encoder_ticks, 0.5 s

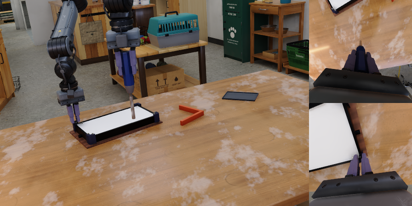R joints 65 -3 -114 49 -57 -5 -119, 486 -12 62, 1 0 -100, 100 -9 1, 12. L joints 107 62 -125 118 -69 -2 -161, 400 340 306, 0 1 -100, -83 56 0, 30. Torso joints 573. Base. Camera 867 1295 583, -47 -81 -35, -84 53 -10
2792,2017,750,2607,1397,1992,691,12,3270,2752,631,3388,1257,2027,217,30,573,0,0,2048

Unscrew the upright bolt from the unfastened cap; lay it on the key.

2747,2036,867,2588,1355,1906,1011,12,3272,2753,631,3388,1256,2028,217,0,573,0,0,2048
